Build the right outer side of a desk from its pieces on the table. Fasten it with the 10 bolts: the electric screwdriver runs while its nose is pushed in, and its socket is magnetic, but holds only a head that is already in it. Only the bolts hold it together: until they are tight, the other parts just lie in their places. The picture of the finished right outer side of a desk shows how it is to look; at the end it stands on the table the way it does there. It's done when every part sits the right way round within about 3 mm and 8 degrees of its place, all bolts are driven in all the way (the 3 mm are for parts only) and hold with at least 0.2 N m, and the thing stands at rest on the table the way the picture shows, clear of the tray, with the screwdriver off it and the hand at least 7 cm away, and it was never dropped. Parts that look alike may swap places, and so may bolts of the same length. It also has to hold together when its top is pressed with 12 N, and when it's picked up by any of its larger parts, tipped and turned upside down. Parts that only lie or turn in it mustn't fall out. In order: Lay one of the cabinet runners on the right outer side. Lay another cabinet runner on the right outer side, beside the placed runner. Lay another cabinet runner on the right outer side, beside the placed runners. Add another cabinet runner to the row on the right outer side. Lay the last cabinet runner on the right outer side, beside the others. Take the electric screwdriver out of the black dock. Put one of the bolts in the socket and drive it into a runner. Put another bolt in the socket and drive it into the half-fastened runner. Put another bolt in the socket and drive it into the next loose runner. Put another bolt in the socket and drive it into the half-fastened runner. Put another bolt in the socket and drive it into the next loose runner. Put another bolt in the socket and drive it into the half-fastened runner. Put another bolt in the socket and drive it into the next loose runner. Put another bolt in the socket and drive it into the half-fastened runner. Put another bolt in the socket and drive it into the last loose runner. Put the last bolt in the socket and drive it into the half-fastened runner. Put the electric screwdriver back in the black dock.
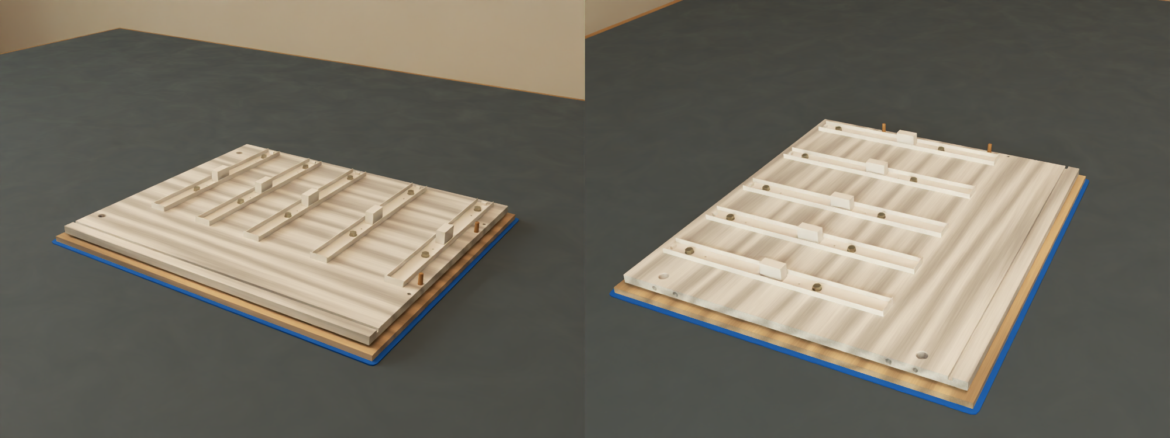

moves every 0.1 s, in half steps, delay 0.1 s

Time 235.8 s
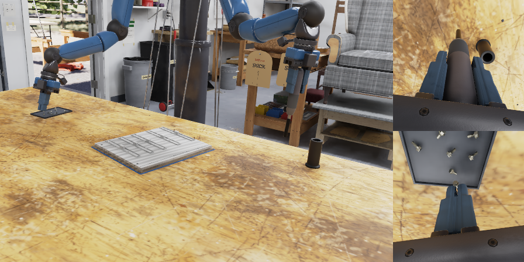C519 R344615630482594470598513483002e412533696 L575563535491600502592508539031e541519602

R556498467495444524500 L409514508498522510500
R556498467496444525500 L411514507498522510500
R556498467498444527500 L411514507498524510500
R556498467499446528500 L411512507498524510500
R555498468499446528500 L412512508498524510500
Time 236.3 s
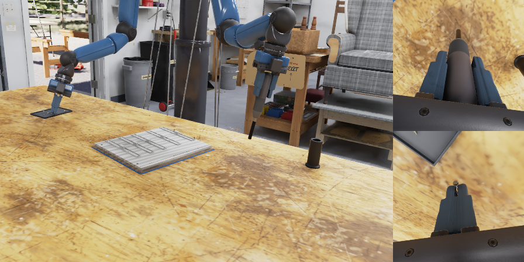C519 R360615620478588458586537534002e421535702 L550567537483598503597517517031e530525608

R554496467497448530500 L412512508497522508500
R555498468499448531500 L413512509495522510500
R555498468499448534500 L413508515497522511500
R555498468499450534500 L413502521497522511500
R555496468500452535500 L414498525495524510500
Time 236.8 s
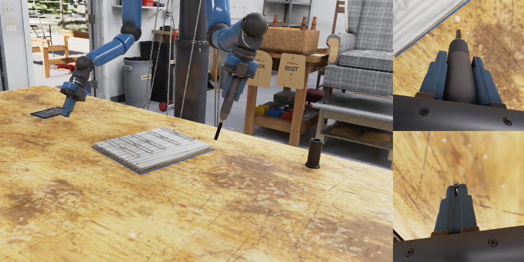C519 R375614611476581446544559568002e425535706 L525570541475597505597526495031e522529615

R555498468501452537500 L414498531494524511500
R555498468500452538500 L415496532494522511500
R555496468501454540500 L417496534494522511500
R556496470501456540500 L414496534494522511500
R556498467503456541500 L415496532494522511500
